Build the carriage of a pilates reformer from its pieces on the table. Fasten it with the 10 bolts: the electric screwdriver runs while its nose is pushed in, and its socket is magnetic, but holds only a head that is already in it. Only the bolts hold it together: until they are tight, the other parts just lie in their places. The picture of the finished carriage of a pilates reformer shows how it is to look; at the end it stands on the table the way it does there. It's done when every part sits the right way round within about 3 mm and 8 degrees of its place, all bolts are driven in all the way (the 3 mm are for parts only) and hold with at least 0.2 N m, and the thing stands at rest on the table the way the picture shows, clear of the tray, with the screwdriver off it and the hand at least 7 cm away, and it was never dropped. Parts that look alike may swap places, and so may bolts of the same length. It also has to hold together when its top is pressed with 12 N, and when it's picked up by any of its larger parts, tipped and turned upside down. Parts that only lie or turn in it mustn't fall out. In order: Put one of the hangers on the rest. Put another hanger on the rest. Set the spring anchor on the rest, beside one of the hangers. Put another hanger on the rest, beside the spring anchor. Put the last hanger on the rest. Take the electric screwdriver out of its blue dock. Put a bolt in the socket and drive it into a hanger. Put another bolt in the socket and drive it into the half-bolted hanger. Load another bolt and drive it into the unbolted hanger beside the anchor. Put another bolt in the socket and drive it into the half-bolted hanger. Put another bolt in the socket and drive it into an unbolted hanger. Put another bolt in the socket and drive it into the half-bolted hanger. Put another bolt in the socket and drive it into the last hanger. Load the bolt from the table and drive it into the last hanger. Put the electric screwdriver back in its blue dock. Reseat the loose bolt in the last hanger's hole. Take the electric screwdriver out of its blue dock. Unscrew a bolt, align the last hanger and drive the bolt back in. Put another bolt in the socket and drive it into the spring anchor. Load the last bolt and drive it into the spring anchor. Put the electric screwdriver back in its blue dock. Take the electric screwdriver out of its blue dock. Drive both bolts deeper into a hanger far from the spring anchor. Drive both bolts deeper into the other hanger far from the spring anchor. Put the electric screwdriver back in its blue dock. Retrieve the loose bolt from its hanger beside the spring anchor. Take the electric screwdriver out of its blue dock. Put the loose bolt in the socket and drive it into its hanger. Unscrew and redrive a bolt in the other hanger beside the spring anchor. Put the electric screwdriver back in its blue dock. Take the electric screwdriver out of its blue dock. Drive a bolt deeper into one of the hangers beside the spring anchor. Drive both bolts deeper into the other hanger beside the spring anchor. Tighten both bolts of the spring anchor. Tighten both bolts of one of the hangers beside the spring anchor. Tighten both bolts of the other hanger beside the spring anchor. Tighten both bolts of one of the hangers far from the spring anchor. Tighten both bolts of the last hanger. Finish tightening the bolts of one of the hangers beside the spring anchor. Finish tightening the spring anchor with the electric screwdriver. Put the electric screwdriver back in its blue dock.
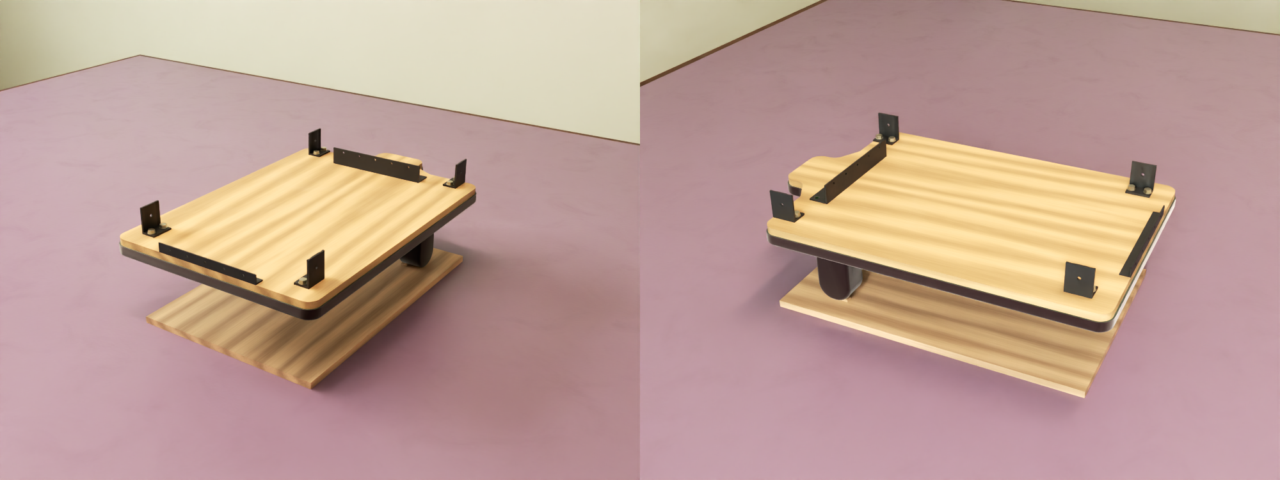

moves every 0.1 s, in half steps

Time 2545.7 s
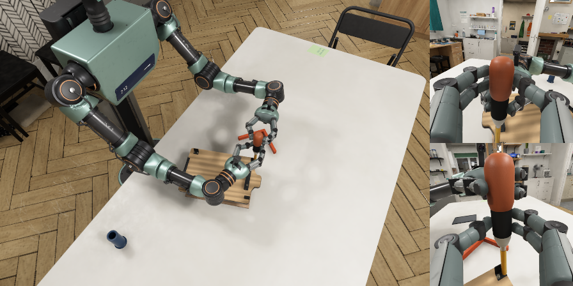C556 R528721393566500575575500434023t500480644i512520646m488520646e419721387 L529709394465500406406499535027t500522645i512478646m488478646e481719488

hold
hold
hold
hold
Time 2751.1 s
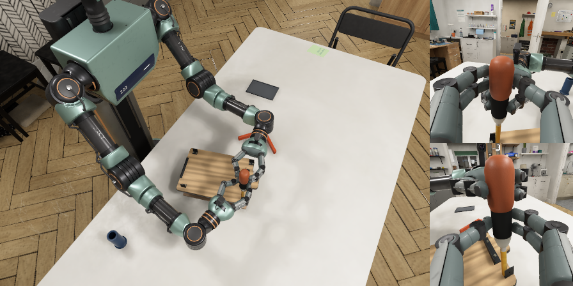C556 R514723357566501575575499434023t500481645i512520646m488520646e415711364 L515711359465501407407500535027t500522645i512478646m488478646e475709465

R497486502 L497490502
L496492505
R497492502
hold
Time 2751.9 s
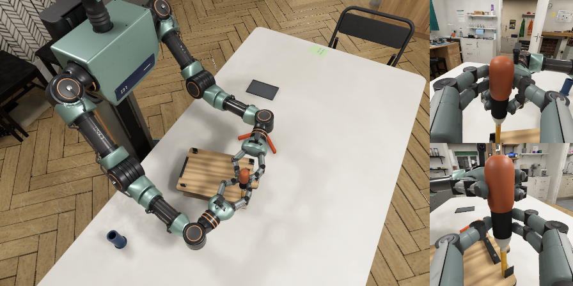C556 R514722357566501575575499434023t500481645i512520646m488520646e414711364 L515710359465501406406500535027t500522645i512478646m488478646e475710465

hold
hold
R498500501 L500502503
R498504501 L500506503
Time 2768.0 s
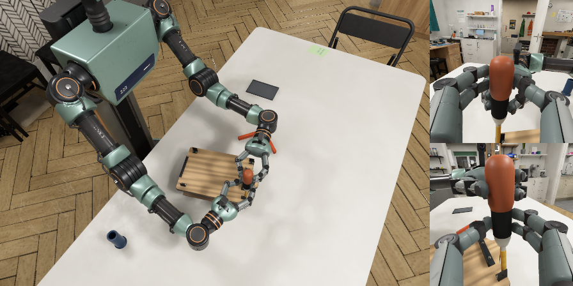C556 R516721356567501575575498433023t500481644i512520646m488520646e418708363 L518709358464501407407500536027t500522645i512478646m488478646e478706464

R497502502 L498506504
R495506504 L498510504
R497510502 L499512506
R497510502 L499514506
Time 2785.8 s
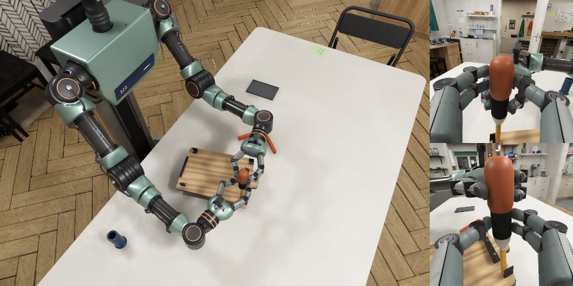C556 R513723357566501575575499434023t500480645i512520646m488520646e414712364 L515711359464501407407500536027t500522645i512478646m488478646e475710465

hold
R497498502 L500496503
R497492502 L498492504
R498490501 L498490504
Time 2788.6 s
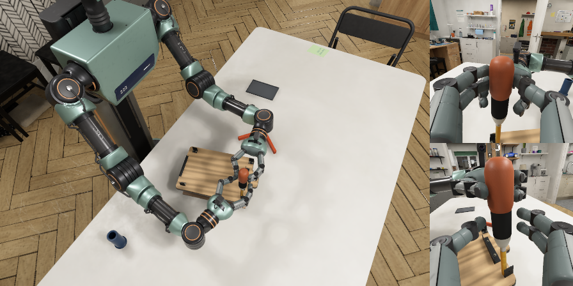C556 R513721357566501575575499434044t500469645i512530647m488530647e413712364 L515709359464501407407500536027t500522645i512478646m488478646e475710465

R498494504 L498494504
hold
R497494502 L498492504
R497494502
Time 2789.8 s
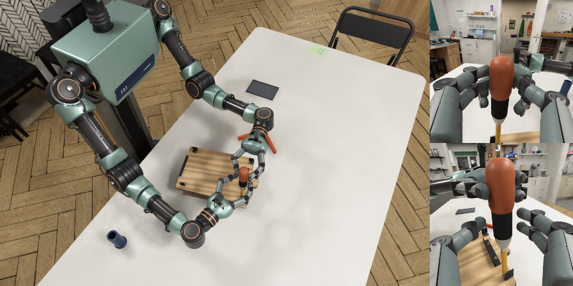C556 R513718357566501575575499434044t500469645i512530647m488530647e413713364 L515707359464501407407500536027t500522645i512478646m488478646e475710465

hold
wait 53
R500496503
R504498502 L504498502
R508498501 L508498501
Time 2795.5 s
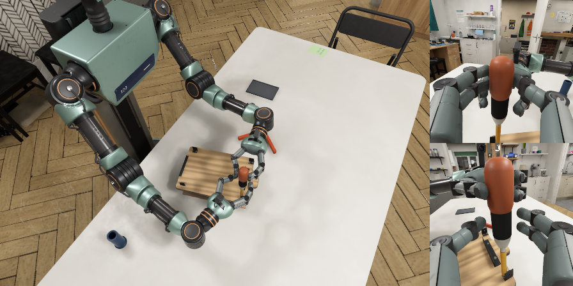C556 R513719357566501575575500434044t500469645i512530647m488530647e413712364 L515707359464501407407500536027t500522645i512478646m488478646e475710465

R513500500499500498500 L514500502
R513500500 L514500502
R507500500 L508500501
R501498502 L501498502
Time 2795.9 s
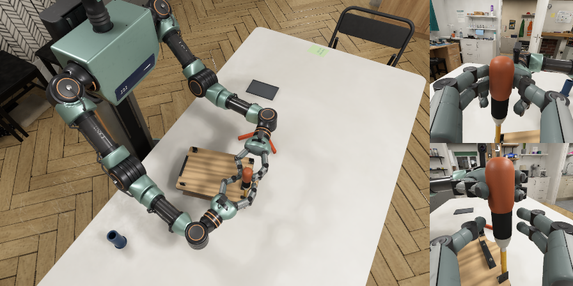C556 R516719356566501575575499434044t500469645i512530647m488530647e416709364 L518708358464501407407500536027t500522645i512478646m488478646e478707465

R497502502500500500500 L497500502
R497504502 L497500502
R498504504 L498502504
R500504503t500503500i500497500m500496500 L500504503
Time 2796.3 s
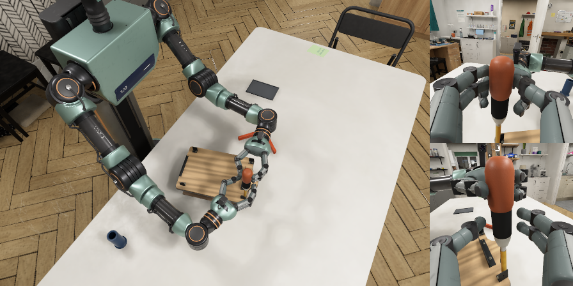C556 R516720356566501575575499434044t500469645i512530647m488530647e417709364 L518708358464501407407500536027t500522645i512478646m488478646e478707465

Rt500505500i500495500m500494500
L498502504
R497498502t500505500i500495500m500494500
Rt500505500i500495500m500494500
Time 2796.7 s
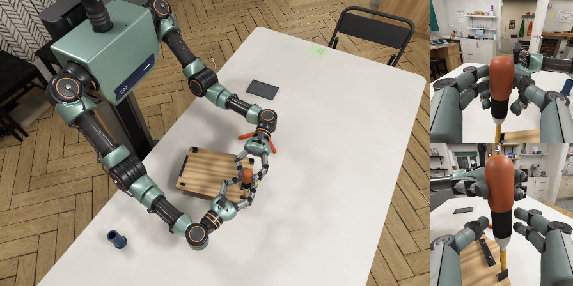C556 R516721356566501575575499434033t500474645i512525647m488524647e417709364 L518709358464501407407500536027t500522645i512478646m488478646e478707465

Ri500495500m500494500
R500498503t500504500i500495500m500499499
Rt500504500i500500499m500500499
Rt500505499i500496499m500494499
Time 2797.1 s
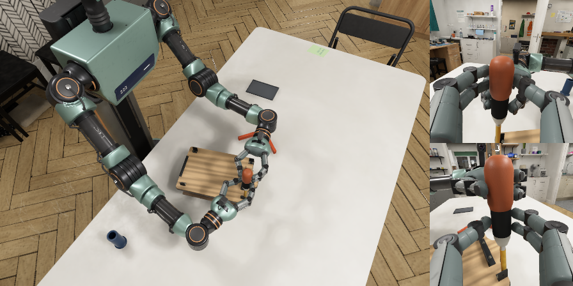C556 R516721356566501575575499434027t500478646i512522647m488522647e417708363 L518709358464501407407500536027t500522645i512478646m488478646e478707465

Rt500517493i500486495m500483495
Rt500528486i500476491m500474490
Rt500532483i500473489m500472488
Rt500532483m500472488
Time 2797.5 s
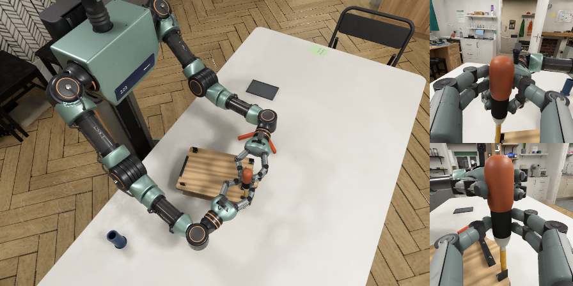C556 R516721356566501575575499434023t500480645i512520646m488520647e417709364 L518709358464501407407500536027t500522645i512478646m488478646e478707465

Ri500474489
hold
hold
hold
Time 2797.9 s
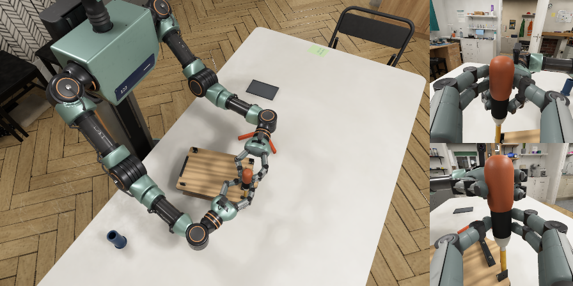C556 R516721356566501575575499434023t500480645i512520646m488520647e417709364 L518709358464501407407500536027t500522645i512478646m488478646e478707465

hold
hold
hold
Lm500525490
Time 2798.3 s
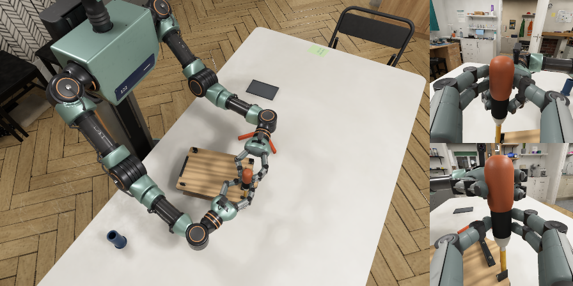C556 R516721356566501575575499434023t500480645i512520646m488519647e417709364 L518709358464501407407500536027t500522645i512478646m488478646e478707465

hold
hold
hold
hold
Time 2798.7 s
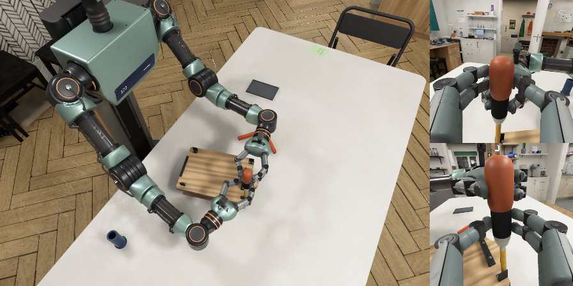C556 R516721356566501575575499434023t500480645i512520646m488519647e417709364 L518709358464501407407500536027t500522645i512478646m488478646e478707465

hold
hold
hold
hold
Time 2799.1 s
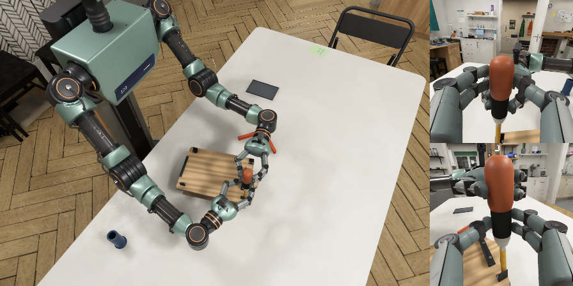C556 R516721356566501575575499434023t500480645i512520646m488519647e417709364 L518709358464501407407500536027t500522645i512478646m488478646e478707465

hold
hold
hold
hold
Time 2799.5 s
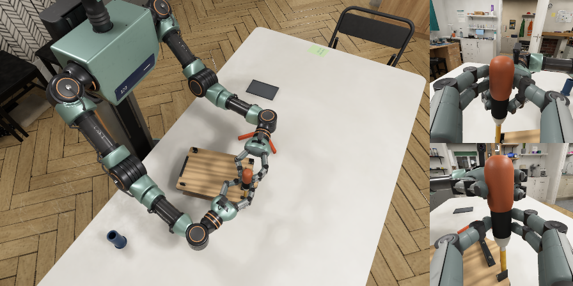C556 R516721356566501575575499434023t500480645i512520646m488519647e417709364 L518709358464501407407500536027t500522645i512478646m488478646e478707465

hold
hold
hold
hold
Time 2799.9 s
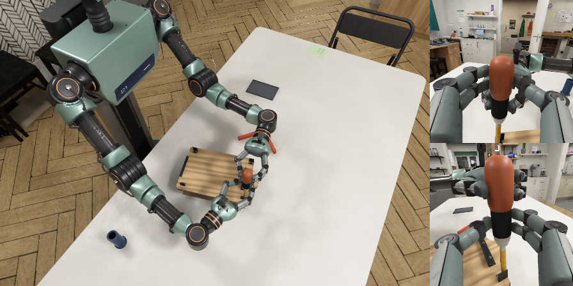C556 R516721356566501575575499434023t500480645i512520646m488519647e417709364 L518709358464501407407500536027t500522645i512478646m488478646e478707465

hold
hold
hold
hold
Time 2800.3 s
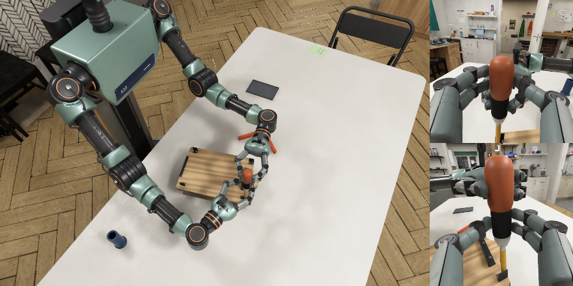C556 R516721356566501575575499434023t500480645i512520646m488519647e417709364 L518709358464501407407500536027t500522645i512478646m488478646e478707465

hold
hold
hold
hold
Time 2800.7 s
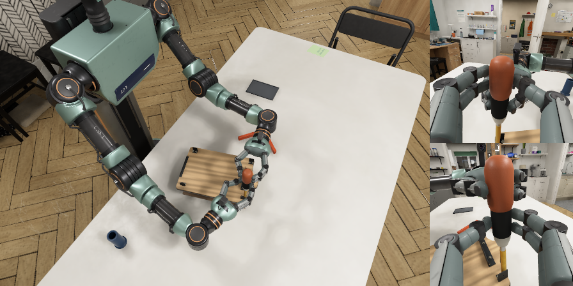C556 R516721356566501575575499434023t500480645i512520646m488519647e417709364 L518709358464501407407500536027t500522645i512478646m488478646e478707465

hold
hold
hold
hold
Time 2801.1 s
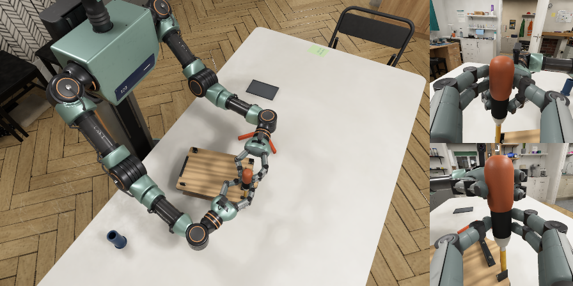C556 R516721356566501575575499434023t500480645i512520646m488519647e417709364 L518709358464501407407500536027t500522645i512478646m488478646e478707465

hold
hold
hold
hold
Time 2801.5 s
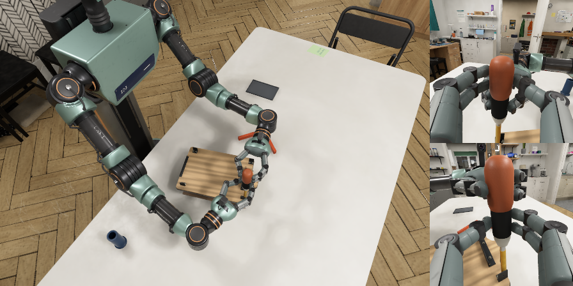C556 R516721356566501575575499434023t500480645i512520646m488519647e417709364 L518709358464501407407500536027t500522645i512478646m488478646e478707465

hold
hold
hold
hold
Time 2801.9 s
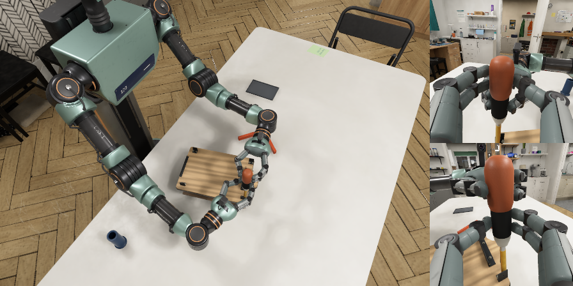C556 R516721356566501575575499434023t500480645i512520646m488519647e417709364 L518709358464501407407500536027t500522645i512478646m488478646e478707465

hold
hold
hold
hold
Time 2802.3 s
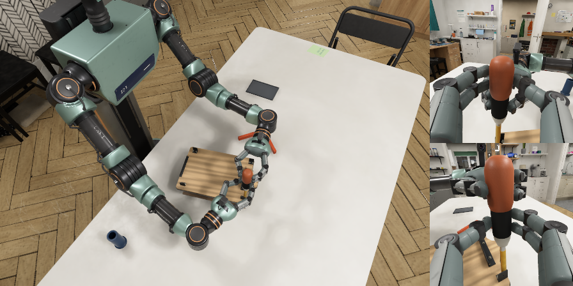C556 R516721356566501575575499434023t500480645i512520646m488519647e417709364 L518709358464501407407500536027t500522645i512478646m488478646e478707465

hold
hold
hold
hold
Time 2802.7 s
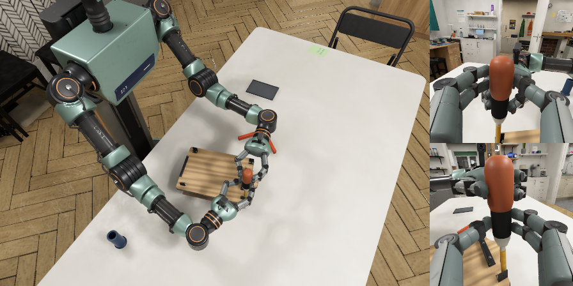C556 R516721356566501575575499434023t500480645i512520646m488519647e417709364 L518709358464501407407500536027t500522645i512478646m488478646e478707465

R497498502 L498500504
R498502504 L498506504
R498506504 L500510503
R498508504 L500512503
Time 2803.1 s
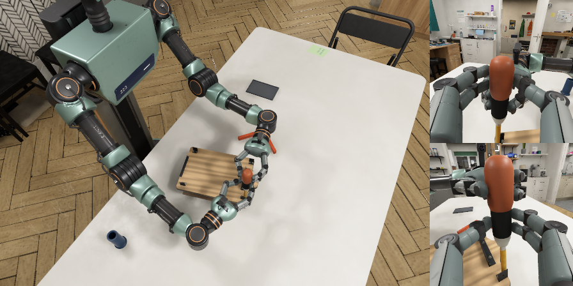C556 R516722356566501575575499434023t500480645i512520646m488520647e417708364 L518710358464500407407500536027t500522645i512478646m488478646e478707465

R497508502 L500510503
L500508503
hold
hold
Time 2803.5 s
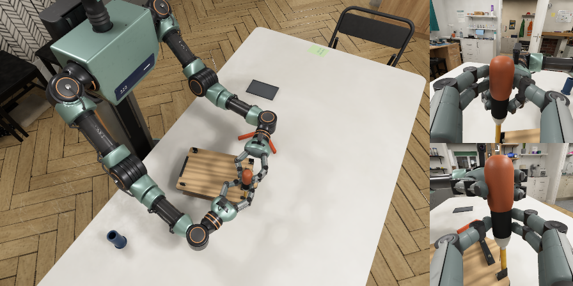C556 R516723356566501575575499434023t500480645i512520646m488520647e418708363 L518711358464500407407500536027t500522645i512478646m488478646e478707465

hold
L500502503
R497494502 L500498503
R497490502 L500492503
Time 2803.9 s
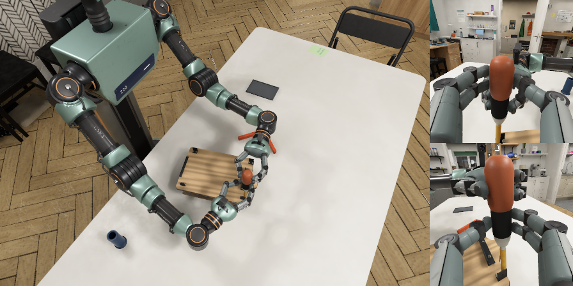C556 R516723356566501575575499434023t500480645i512520646m488520647e417708364 L518711358464501407407500536027t500522645i512478646m488478646e478707465

R497488502 L500490503
R497488502 L500490503
R497488502
hold
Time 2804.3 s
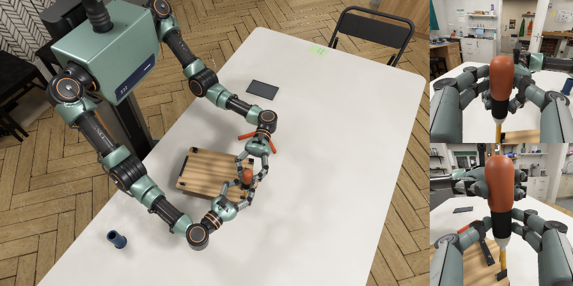C556 R516722356566501575575499434023t500480645i512520646m488520647e417709364 L518710358464501407407499536027t500522645i512478646m488478646e478707465

hold
hold
R497492502
hold
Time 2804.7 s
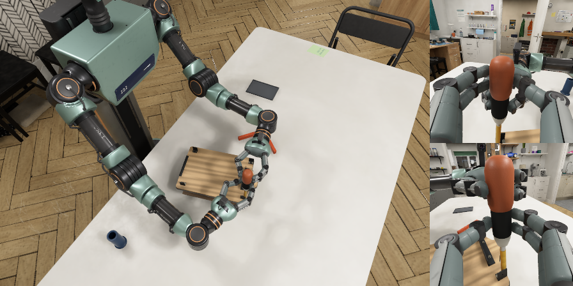C556 R516722356566501575575499434023t500480645i512520646m488520647e417709364 L518710358464501407407499536027t500522645i512478646m488478646e478707465

hold
hold
hold
R497496502 L498498504
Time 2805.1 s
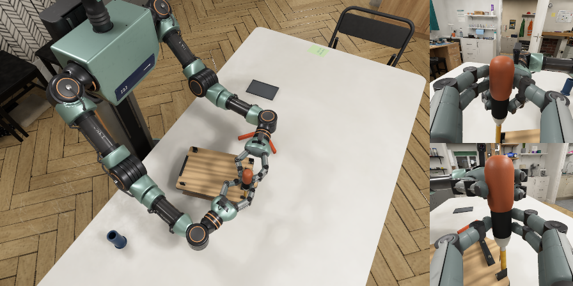C556 R516722356566501575575499434023t500480645i512520646m488520647e417709364 L518710358464501407407499536027t500522645i512478646m488478646e478707465

R497500502 L498502504
R497504502 L498506504
R497508502 L500510503
L500508503
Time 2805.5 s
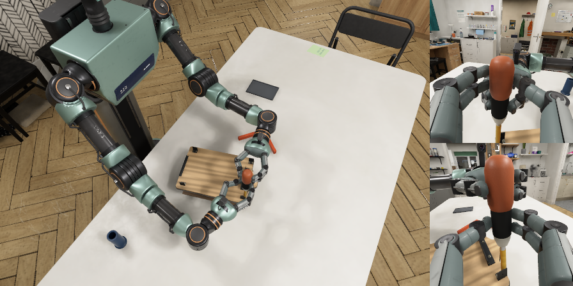C556 R516723356566501575575499434023t500480645i512520646m488520647e418708363 L518711358464501407407500536027t500522645i512478646m488478646e478706465

R498500501
R500494503 L500498503t500467484
R500492503 L500494503
R498490501 L500492503
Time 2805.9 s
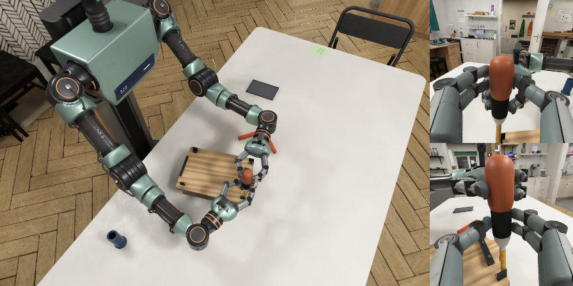C556 R516722356566501575575499434023t500480645i512520646m488519647e418708363 L518710358464501407407500536027t500522645i512478646m488478646e478706465

R497490502 L497492502
hold
hold
hold
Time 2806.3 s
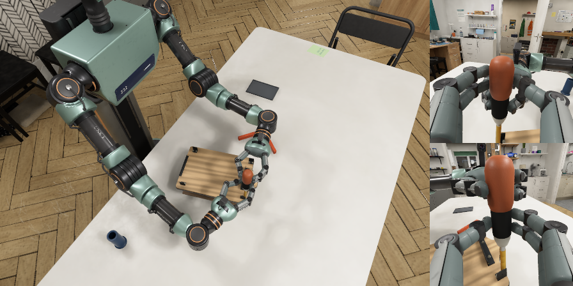C556 R516722356566501575575499434023t500480645i512520646m488519647e417709364 L518710358464501407407499536027t500522645i512478646m488478646e478707465

hold
hold
Rt500526488i500479492m500477491
R498496501500494500500t500510496i500492497m500491497 L498496504500494500500
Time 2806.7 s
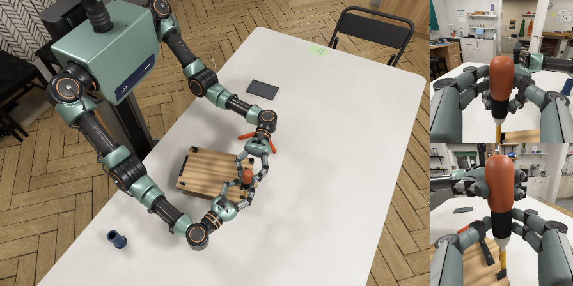C556 R516722356566501575575499434023t500480645i512520646m488519647e417709364 L518710358464501407407499536027t500522645i512478646m488478646e478707465

R500494503500486500500t500499500i500501500m500501500 L496496505500488500500
R498492504t500498500i500502500m500502500 L496496505500490500500
Rt500498500i500503500m500503500
R495494504t500497500i500504500m500504500 L497494502
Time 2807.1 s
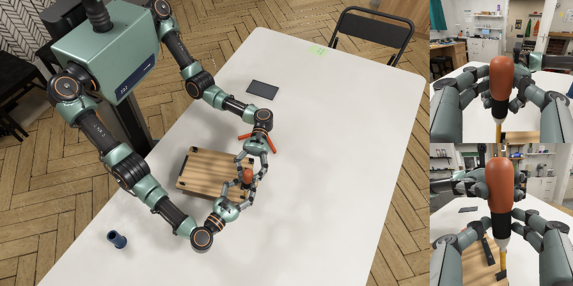C556 R516721356562501579579499438028t500477645i512522646m488522647e422702361 L518710358470501405405499530027t500522645i512478646m488478646e474711465

Rt500492500i500508500m500509500 L495494504499500498500
R498496504i500507500m500507500 L497494502
R498496504 L497492502
R498494504
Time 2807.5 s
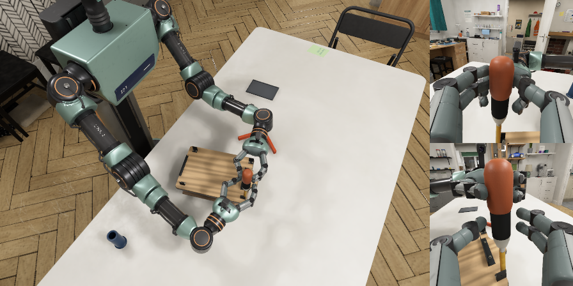C556 R516721356562501579579499438043t500470645i512529646m488529647e422702361 L518709358470501405405500530027t500522645i512478646m488478646e474711465

R496494505 L498490504
R496492505 L498488504
R496492505 L498488504
R495490504499502498500 L498492504500504500500
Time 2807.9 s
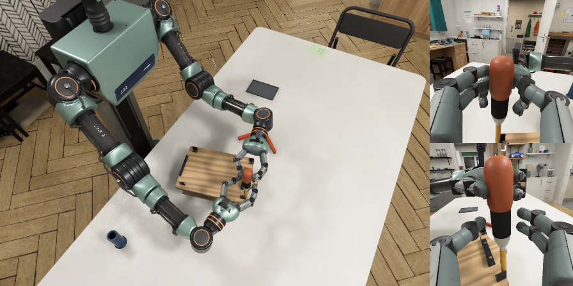C556 R516720356562501579579499438044t500469645i512530646m488530647e421703362 L518708358470501405405500530027t500522645i512478646m488478646e474711465

R495490504499506498500 L500492503500506500500
R498492504500508500500 L501490502500508500500
R496492505500508500500 L500490503500508500500
R496492505500506500500
